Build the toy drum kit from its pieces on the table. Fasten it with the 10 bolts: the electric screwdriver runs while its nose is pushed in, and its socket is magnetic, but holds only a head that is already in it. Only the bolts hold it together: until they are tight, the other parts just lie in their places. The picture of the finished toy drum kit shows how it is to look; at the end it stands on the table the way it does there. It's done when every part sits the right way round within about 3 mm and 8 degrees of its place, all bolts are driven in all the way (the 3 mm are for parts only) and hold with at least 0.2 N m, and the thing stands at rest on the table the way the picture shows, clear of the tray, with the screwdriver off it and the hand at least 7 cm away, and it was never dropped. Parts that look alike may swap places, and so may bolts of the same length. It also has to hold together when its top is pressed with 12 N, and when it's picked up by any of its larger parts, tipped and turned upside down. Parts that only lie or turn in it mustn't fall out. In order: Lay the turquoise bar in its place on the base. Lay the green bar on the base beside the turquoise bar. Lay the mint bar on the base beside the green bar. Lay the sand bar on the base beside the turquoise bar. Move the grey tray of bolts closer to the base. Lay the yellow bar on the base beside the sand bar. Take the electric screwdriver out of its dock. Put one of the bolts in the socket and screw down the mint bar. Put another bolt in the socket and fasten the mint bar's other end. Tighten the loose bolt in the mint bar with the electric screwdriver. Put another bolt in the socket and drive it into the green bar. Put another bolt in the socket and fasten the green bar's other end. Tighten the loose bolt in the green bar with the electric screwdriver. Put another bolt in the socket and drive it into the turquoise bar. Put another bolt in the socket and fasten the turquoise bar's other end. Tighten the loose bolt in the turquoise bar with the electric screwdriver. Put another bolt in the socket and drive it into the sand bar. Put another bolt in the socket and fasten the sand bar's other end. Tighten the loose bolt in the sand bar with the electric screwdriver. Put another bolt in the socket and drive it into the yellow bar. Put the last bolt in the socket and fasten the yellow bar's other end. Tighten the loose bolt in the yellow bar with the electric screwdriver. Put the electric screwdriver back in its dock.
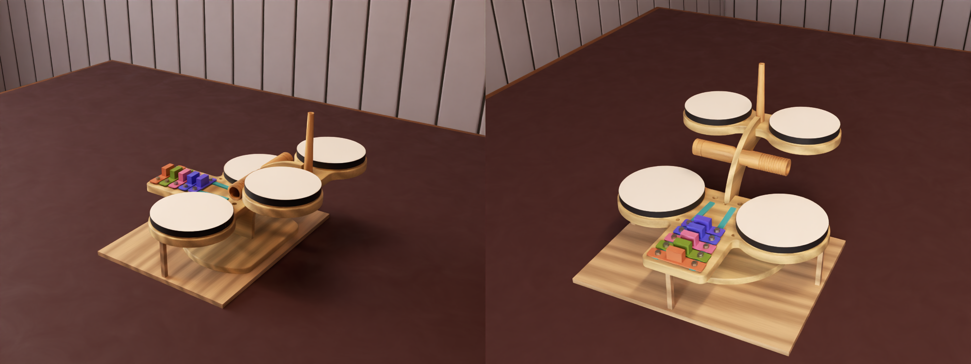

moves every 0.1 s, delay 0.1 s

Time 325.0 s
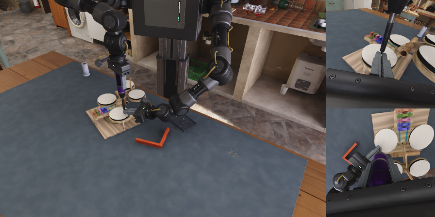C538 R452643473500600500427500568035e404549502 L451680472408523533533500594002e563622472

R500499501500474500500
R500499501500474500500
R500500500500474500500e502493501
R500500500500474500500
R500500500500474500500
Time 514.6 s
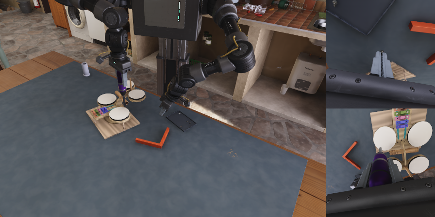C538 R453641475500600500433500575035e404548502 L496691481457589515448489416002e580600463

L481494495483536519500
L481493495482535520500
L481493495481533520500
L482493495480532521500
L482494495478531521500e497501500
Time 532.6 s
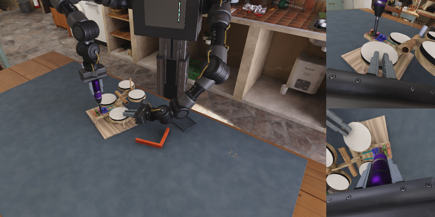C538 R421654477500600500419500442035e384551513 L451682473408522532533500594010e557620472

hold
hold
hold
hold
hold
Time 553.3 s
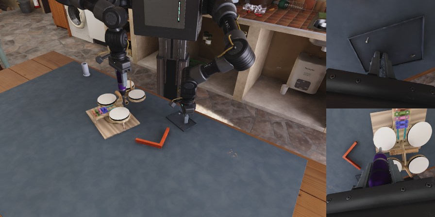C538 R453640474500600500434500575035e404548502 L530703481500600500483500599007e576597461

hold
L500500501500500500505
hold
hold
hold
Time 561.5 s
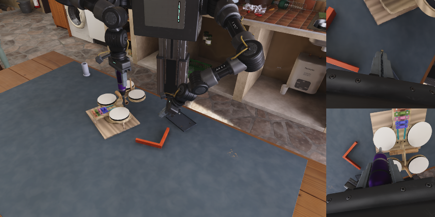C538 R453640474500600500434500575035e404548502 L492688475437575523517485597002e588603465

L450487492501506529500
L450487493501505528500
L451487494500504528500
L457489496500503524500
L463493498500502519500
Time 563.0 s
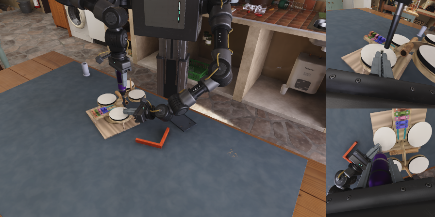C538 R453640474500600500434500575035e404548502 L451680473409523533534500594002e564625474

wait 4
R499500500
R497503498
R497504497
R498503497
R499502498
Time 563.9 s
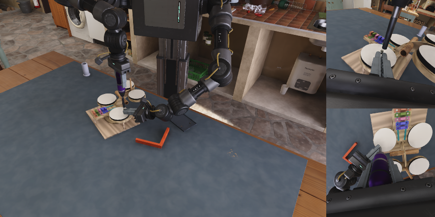C538 R452642473500600500434500575035e404549502 L451680473409523533534500594002e564625474

R500501500
R500501501
R500502501
R500502501500495500500
R500500501500485500500
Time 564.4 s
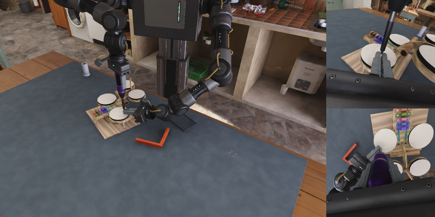C538 R452644473500600500433500574035e404550502 L451680473409523533534500594002e564625474

R500499501500477500500
R500499501500474500500e501494501
R500500501500474500500
R500500501500474500500
R500500500500474500500
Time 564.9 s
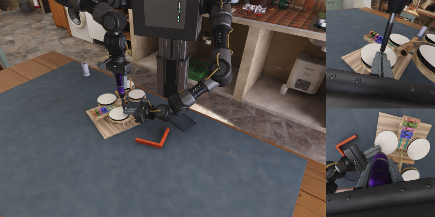C538 R452644473500600500409500542035e404548502 L451680473409524533534500594002e564625474

R499500500500474500500
R499499500500474500500e502494501 L500498500500500501500
R499499501500474500500
R500499501500474500500
R500500500500475500500
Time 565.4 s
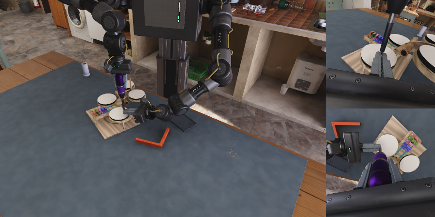C538 R451644473500600500400500497035e405546502 L451680473408523533534500594002e564625474

R500500500500475500500
R500500500500474500500e503494500
R500500501500473500500
R500499501500474500500 L500499501
R500500501500480500500
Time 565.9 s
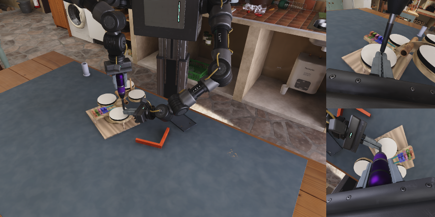C538 R451644473500600500411500454035e406543502 L451680473408523533534500594002e564625474

R500499500500489500500
hold
hold
hold
hold
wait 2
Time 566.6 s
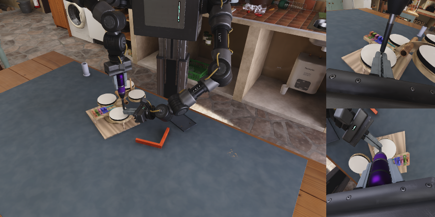C538 R451644473500600500419500442035e406543502 L451680473408523533534500594002e564625474

hold
R500498500
R500497500
R501497500
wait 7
R500499501
R500501501
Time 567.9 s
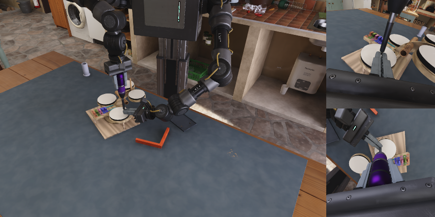C538 R451643473500600500419500442035e406543503 L451680473408523533534500594002e564625474

R500502501500505500500
R500501500500514500500
R500500500500522500500
R500499500500526500500e498503500
R501499501500526500500
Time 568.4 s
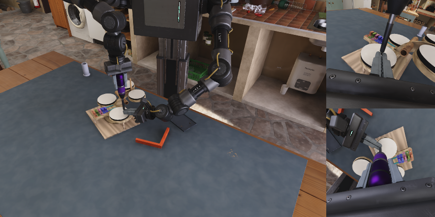C538 R451644473500600500406500465035e406545502 L451680473408523533534500594002e564625474

R501499501500526500500
R501500501499526500500
R501500500500526500500
R500500500500526500500e498503500
R500499500500526500500
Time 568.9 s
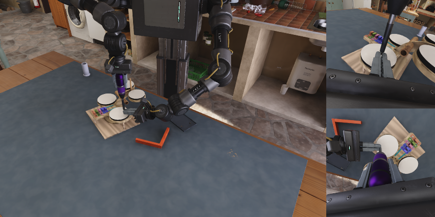C538 R451644473500600500401500510035e405547502 L451680473408523533534500594002e564625474

R500499500499526500500
R501499500500526500500
R500500500500526500500
R501500500500525500500
R500500500499526500500e498502500
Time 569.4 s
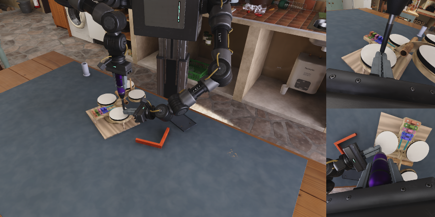C538 R452644473500600500415500553035e404549502 L451680473408523533534500594002e564625474

R500499501499526500500
R500499501500521500500
R501499501500512500500
R501499500
hold
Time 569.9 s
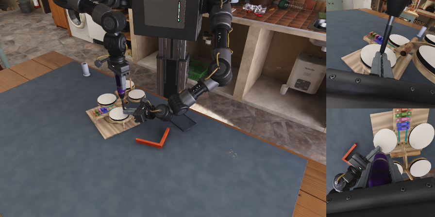C538 R451644473500600500434500575035e403550502 L451680473408523533534500594002e564625474

hold
hold
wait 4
R500497500
R501496500
hold
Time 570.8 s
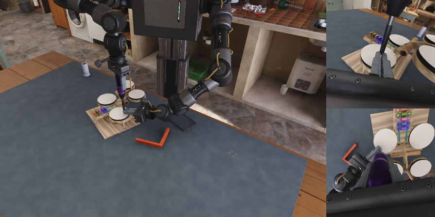C538 R452644473500600500434500575035e403550502 L451680473408523533534500594002e564625474

hold
hold
hold
hold
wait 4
R500496501
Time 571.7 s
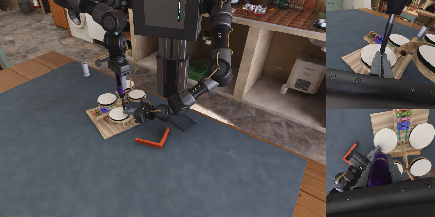C538 R452644473500600500434500575035e403550502 L451680473408523533534500594002e564625474

R500492501
R502490502
R504491504
R505493504
hold
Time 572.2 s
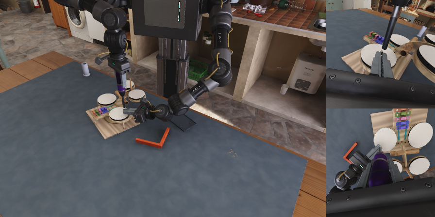C538 R453641474500600500434500575035e404548502 L451680473408523533534500594002e564625474

hold
hold
hold
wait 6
R498501500
R496504498
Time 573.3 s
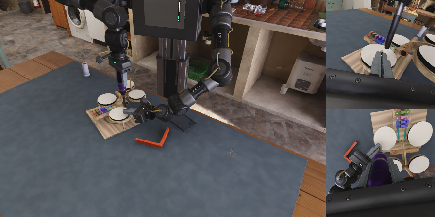C538 R453640474500600500434500575035e404548502 L451680473408523533534500594002e564625474

R496506497
R497504498
R499503499
R500502500
hold
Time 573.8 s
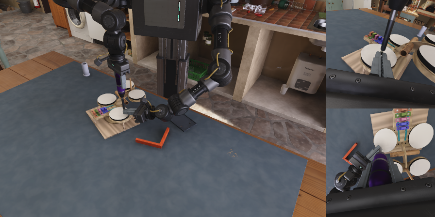C538 R452643473500600500434500575035e403550502 L451680473408523533534500594002e564625474

R500501500500499500500
R500501500500492500500
R500500500500482500500
R500499500500475500500
R500499500500474500500e503493501
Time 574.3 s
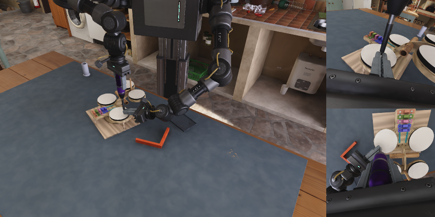C538 R452644473500600500422500563035e403550502 L451680473408523533534500594002e564625474

R500499501499474500500
R500499501499475500500
R500499500499474500500
R500500500500474500500
R500500500500474500500
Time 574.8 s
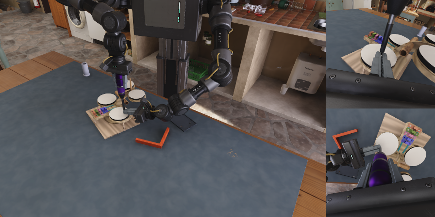C538 R451644473500600500402500522035e405547502 L451680473408523533534500594002e564625474

R500500500499474500500
R500499501499474500500
R500499501499474500500e503493501
R500499500500474500500
R500499500500474499500
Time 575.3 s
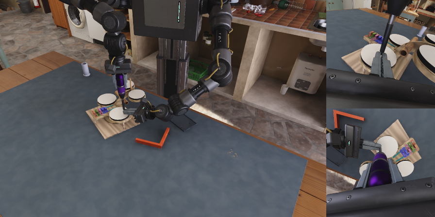C538 R451644474500600500403500477035e406545502 L451680473408523533534500594002e564625474

R500499500500475499500
R500499500500475500500
R501499500500482500500
hold
hold
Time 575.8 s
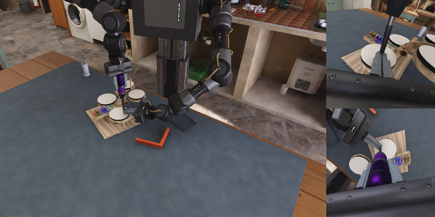C538 R451644473500600500419500442035e407544502 L451680473408523533534500594002e564625474

hold
hold
hold
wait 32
L500500501500500500507
hold
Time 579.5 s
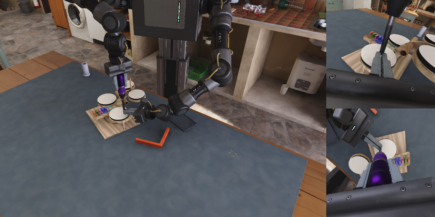C538 R451644473500600500419500442035e407544502 L451680473408523533534500594002e564625474

hold
L500500500
R499496501
R499491501
R496488502
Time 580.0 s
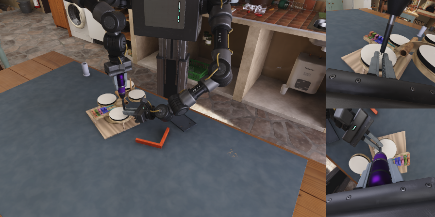C538 R451643473500600500419500442035e406543503 L451680473408523533534500594009e564625474

R491490505
R483495508
R475499512e479495512 L500502500
R470501514 L500503500
R468502515 L499504501
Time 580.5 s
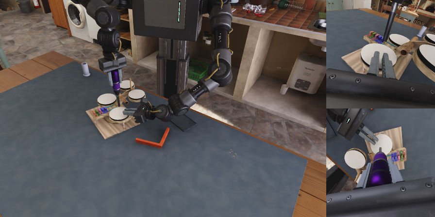C538 R444641477500600500419500442035e400541506 L451680473408523533534500594009e564625474

R467502514 L500504502
R467503514 L500504501
R470504513 L501504500
R474505512 L500504500
R477505511 L500503500
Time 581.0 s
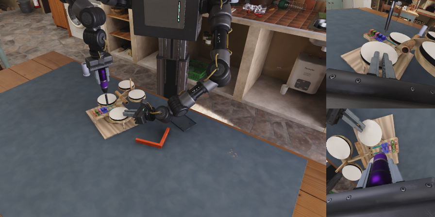C538 R426644484500600500419500442035e384542516 L451682473408523533534500594009e563626475

R479507510
R481507508e483511511 L501503500
R484508507
R489506505
R495502503
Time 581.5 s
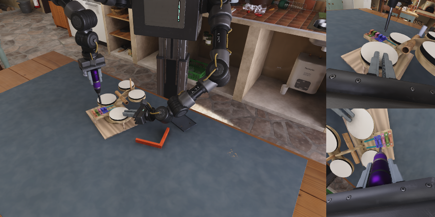C538 R417648488500600500419500442035e377546521 L451682473408522533534500594009e562626476

R499499501
hold
hold
hold
hold
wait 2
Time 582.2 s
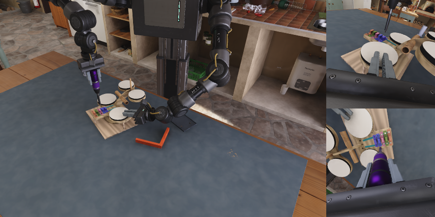C538 R417648489500600500419500442035e376547522 L451682473408522533534500594009e562627476

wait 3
R501500499
R504504496
R505507494
R504507495
R501505497
R500503500
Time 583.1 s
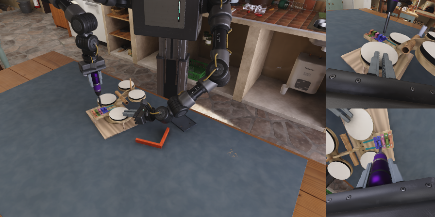C538 R419651487500600500418500442035e378549519 L451682473408522533534500594009e562627476

R500502500
R500502500
hold
R500500500
hold
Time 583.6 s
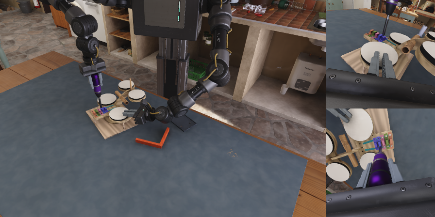C538 R418652487500600500418500442035e378550519 L451682473408522533534500594009e562627476

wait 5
R500500500
R500501500
R500502500
hold
R500500500
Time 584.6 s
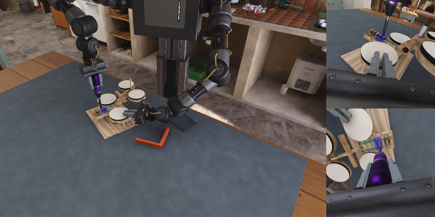C538 R418653487500600500418500442035e378550519 L451682473408522533534500594009e562627476

hold
hold
hold
hold
hold
hold
hold
R500500500
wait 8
R500501500
R500502500
R500503500
R500504500
hold
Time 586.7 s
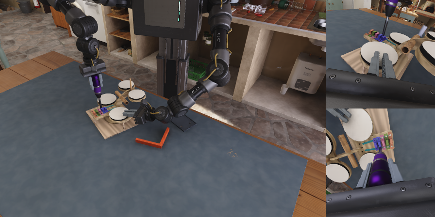C538 R418654487500600500418500442035e378551519 L451682473408522533534500594009e562627476

hold
hold
hold
hold
hold
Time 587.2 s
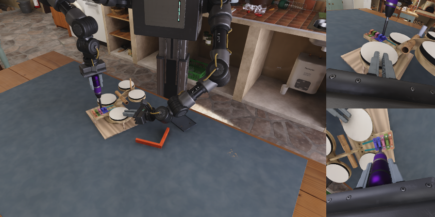C538 R418654487500600500419500442035e378551519 L451682473408522533534500594009e562627476

hold
hold
hold
hold
hold
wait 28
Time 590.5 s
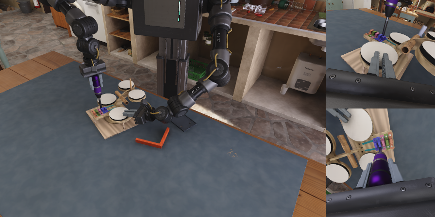C538 R418654487500600500418500442035e378551519 L451682473408522533534500594009e562627476

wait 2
R500500500
R500497500
R500494500
R500490500
R500484500
R501481501
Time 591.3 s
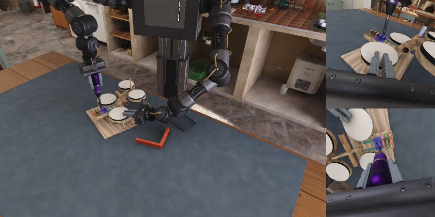C538 R418650487500600500419500442035e378549520 L451682473408522533534500594009e562627476

R504483499500504500500 L505499499
R509488497500510500500 L512492497500500498500
R514492495500516500500 L522488495501499495500
R518493494500519500500 L533489497503498490500
R518493494500520500500 L544497500505496482500
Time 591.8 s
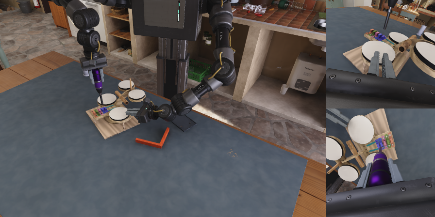C538 R422645486500600500410500456035e379546519 L457679472409526532533498594009e568624473

R518493494500521500500 L552505504507494474500
R518494494500521500500 L557511507508491469500
R518494494500521500500 L559513509508489467500
R518493494500521500500 L560513507507487467500e525466490
R517492494500521500500e514495492 L560513506506486468500
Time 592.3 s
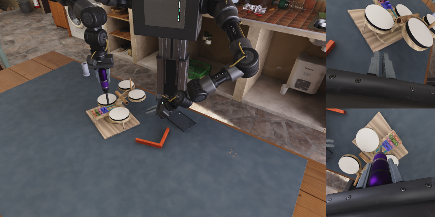C538 R432642482500600500400500494035e387546513 L487684475429566524508473596009e590605467

R517492494500521500500 L560513505504484468500
R518492494499520500500 L560513506503483468500
R518493494499520500500 L561512506501482469500
R518494494500521500500 L562510507499481470500
R517494494500521500500 L561509506497480471500
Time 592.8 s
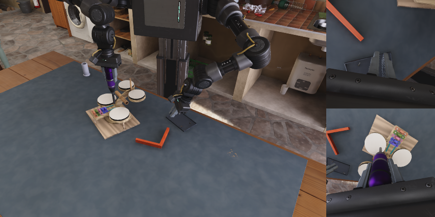C538 R440639479500600500404500527035e392544510 L514689477462592513469474592009e595596465

R517493494500521500500 L561508505495480472500e486487493
R517493494500521500500 L551510504495483476500
R518493494500521500500 L536513503496488483500
R517494494500520500500 L520518503498493490500
R516495495500518500500 L508521502
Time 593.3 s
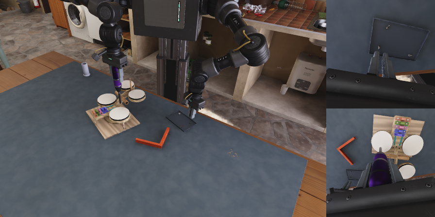C538 R449636476500600500422500563035e401544505 L539696479498600500438499579009e590593463

R514499496500515500500 L502517501
R509504498500510500500
R504509500500505500500
R501512500e503506497
R500510500500501500500
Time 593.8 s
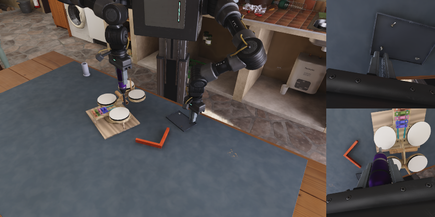C538 R454639474500600500433500574035e404547502 L540700480499600500438499578009e589596463

L500500500
hold
hold
R500499501
R500499501
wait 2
